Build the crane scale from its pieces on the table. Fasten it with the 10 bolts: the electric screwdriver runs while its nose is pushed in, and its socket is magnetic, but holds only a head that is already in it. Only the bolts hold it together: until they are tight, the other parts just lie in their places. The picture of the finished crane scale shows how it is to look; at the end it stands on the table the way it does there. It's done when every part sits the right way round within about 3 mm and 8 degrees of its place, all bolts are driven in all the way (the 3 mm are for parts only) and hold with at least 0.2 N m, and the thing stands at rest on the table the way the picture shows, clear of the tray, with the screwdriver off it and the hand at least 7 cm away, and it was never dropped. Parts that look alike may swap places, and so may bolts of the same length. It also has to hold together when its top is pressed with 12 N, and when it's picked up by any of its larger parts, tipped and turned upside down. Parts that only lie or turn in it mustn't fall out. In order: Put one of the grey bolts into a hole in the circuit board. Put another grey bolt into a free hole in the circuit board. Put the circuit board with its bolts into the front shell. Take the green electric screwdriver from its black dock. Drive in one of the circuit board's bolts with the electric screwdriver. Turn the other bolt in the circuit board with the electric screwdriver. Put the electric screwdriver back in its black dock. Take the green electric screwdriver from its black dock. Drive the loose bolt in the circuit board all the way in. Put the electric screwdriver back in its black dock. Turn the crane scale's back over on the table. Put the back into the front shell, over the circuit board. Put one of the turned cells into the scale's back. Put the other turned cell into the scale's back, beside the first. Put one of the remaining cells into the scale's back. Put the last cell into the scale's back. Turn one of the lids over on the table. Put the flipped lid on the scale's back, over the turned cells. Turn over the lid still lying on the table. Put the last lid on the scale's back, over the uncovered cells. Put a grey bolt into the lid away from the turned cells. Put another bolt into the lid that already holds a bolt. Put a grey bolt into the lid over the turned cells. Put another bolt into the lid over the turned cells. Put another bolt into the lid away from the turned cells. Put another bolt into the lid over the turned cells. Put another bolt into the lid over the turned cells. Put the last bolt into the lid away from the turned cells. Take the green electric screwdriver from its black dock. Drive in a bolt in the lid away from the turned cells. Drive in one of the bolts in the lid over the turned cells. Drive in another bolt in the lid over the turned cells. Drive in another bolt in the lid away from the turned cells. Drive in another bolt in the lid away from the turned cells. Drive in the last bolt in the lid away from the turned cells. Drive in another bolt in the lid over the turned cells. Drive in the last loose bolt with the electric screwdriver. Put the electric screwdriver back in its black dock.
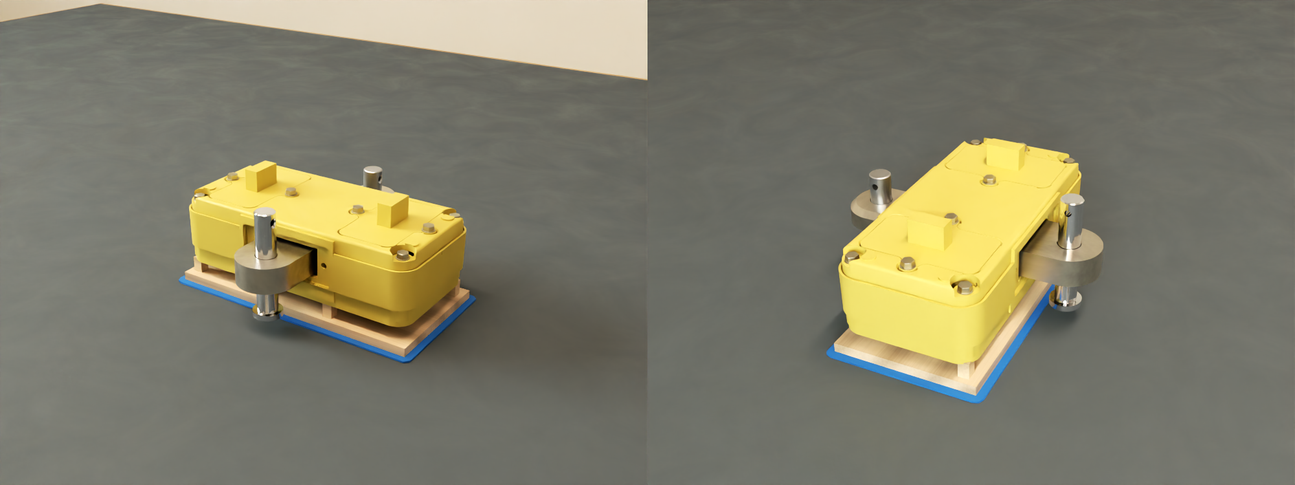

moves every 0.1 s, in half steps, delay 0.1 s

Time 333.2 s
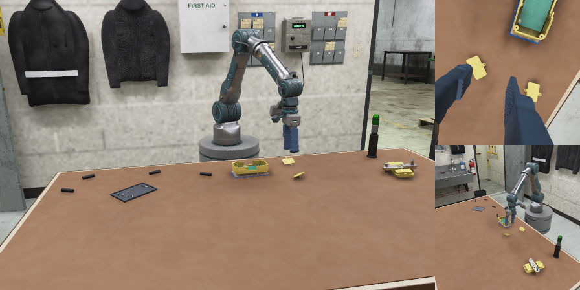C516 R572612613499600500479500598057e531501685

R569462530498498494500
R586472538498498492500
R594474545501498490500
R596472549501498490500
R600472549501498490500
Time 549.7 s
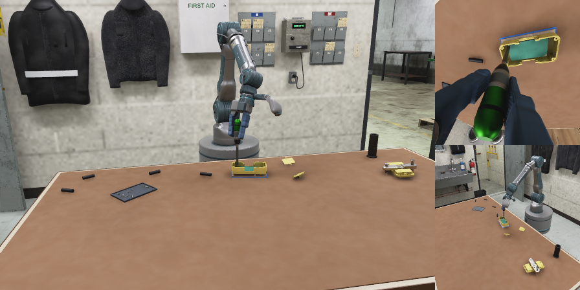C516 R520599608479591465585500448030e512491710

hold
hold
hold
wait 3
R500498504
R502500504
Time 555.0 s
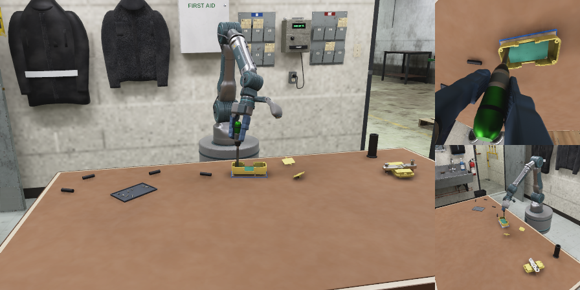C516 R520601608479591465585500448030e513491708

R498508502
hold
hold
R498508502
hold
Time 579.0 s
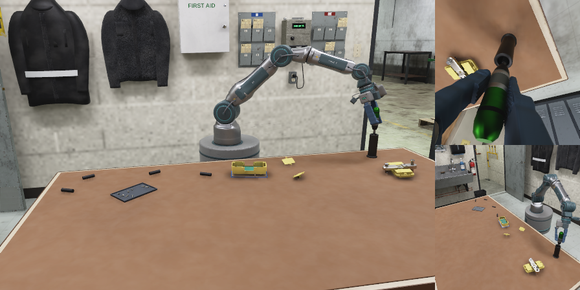C516 R686599660530591473566500575029e577519704

R498512502
R498502500
hold
hold
hold
hold
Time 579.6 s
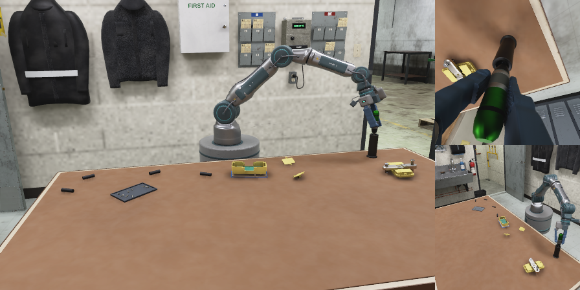C516 R686601660530591473566500575029e577520704

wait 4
R498498502
R498502502
R498506502
R498508502
R496508502
R496506502
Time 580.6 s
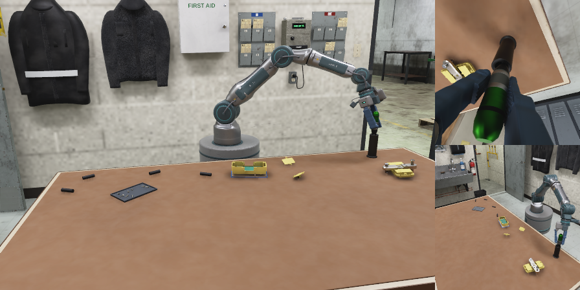C516 R686603660531591473566500575029e578520704

R496508502
R496512500
R498496502500500500500
hold
hold
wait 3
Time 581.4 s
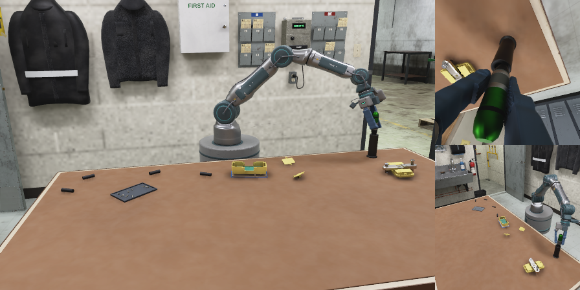C516 R686603660531591473566500575029e577520704

hold
R496498500
hold
R496500498
R500500496
R502500496
R504500500
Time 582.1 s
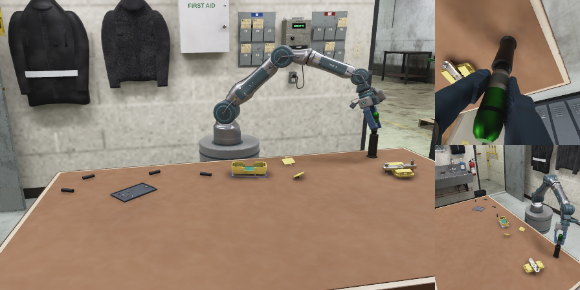C516 R686604659531591473566500575029e577520704

R502496506
R502496508
R499500510500500500500
R497502512
R495502512
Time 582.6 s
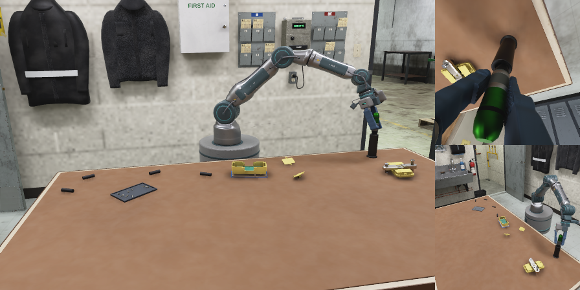C516 R686604659530591472567501575029e578520704

R493500510
R492502510
R492502506
R494500504
R494500502
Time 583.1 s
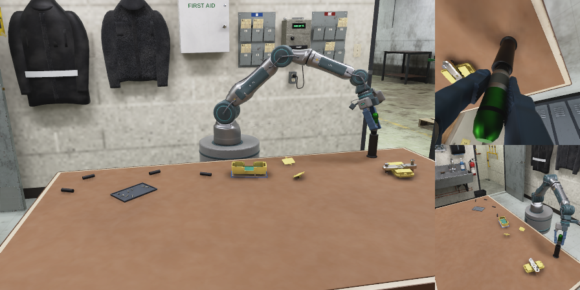C516 R686604660531591472566501575029e577519705

R494500502
R496500500
R498500500
R502500500
R504500502
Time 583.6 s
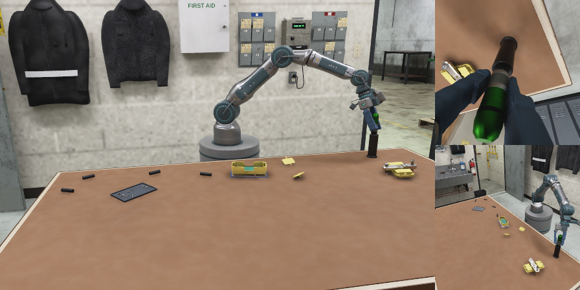C516 R686605659531591472566500575029e578520704

R504498504
R502498506
R502500508
R501500510
R499500512
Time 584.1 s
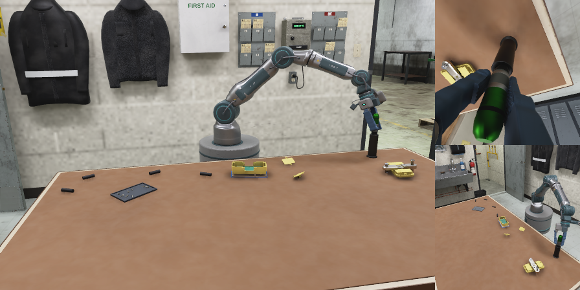C516 R686605659530591472567501575029e578521704

R497502510
R496502508
R496502504
hold
hold
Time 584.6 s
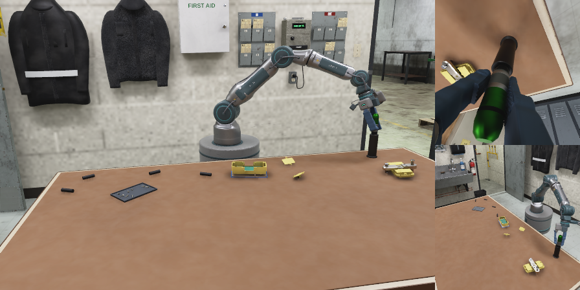C516 R686605659531591472566501575029e578520704

hold
hold
R498500508502500500529
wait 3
R498498500
hold
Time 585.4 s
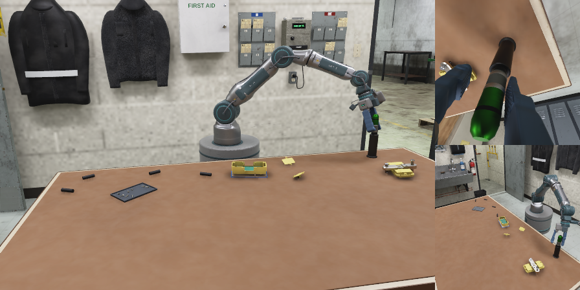C516 R686606660531591472566500575058e578520704

hold
R500496502
hold
R502486504
R502472506
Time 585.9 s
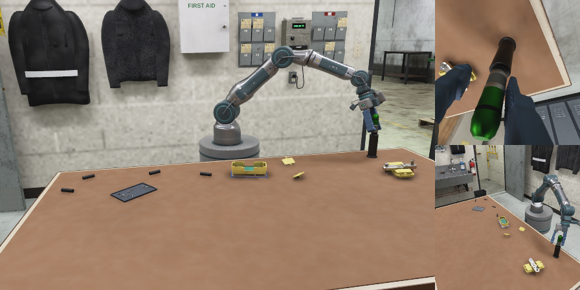C516 R686606660531591473566500575058e578520704

R500452506
R498434506
R500420504
R500416504
R500428502
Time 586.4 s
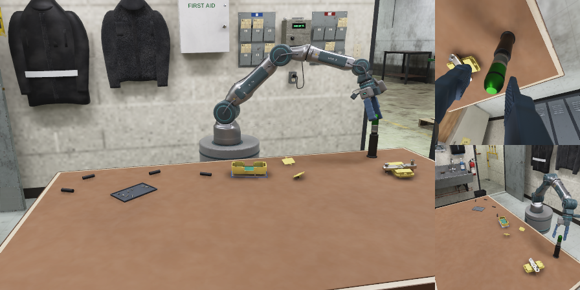C516 R687591661531591473566500575058e576518705

R498442500
R498464500
hold
hold
R498498500
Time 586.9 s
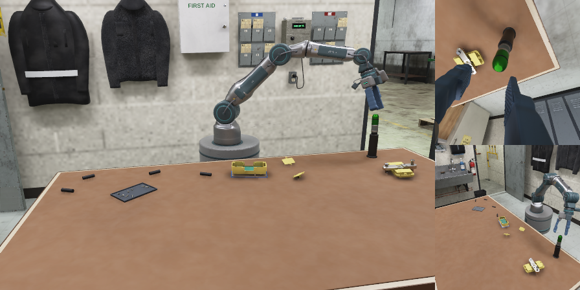C516 R687581661531591473566500575058e575517705

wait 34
R498496502
R498490502
R498486502
R496484502
R496486502
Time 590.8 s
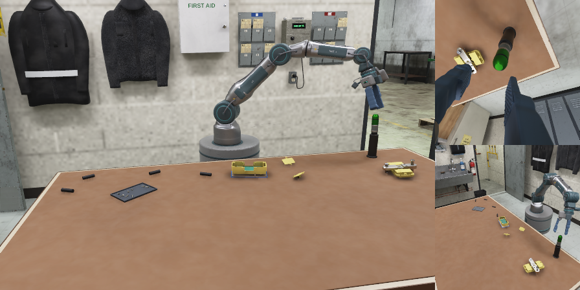C516 R687579661531591473566500575058e575517706

R498488502
R500490502
hold
R498496500
hold
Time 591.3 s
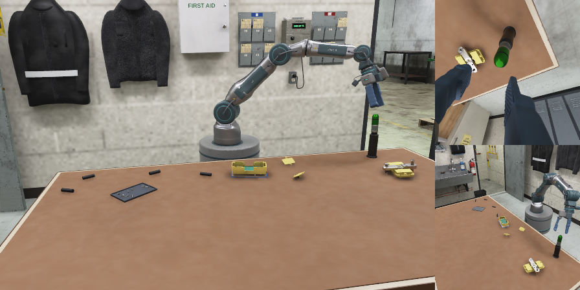C516 R687577661531591473566500575058e575517706

hold
hold
B498504500
B495513500
B490524500
B485535500
